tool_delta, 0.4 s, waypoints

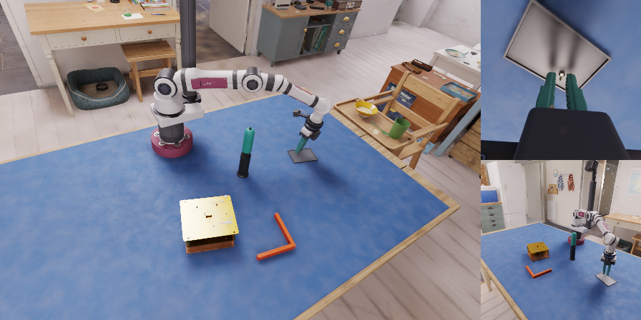R 342 782 887, -10 99 9, -70 0 -71, 12. Camera 812, 8 70 71, 99 -11 0

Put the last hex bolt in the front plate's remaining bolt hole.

R499500512501503503500
